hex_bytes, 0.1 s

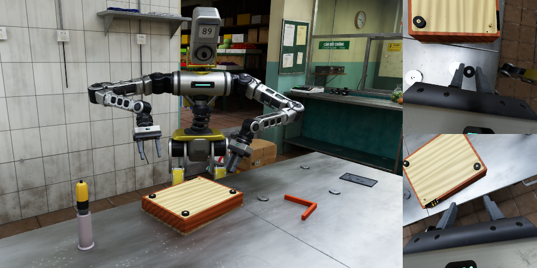R -199 414 1246, 23 86 -45, -89 0 -45, 61. L 138 492 1324, -42 87 -26, -53 0 85, 26. Base. Camera 587, 0 25 97, 100 -2 0

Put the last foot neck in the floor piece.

80080080080080080071A8F185186E7DF7FE83FFF0800800800
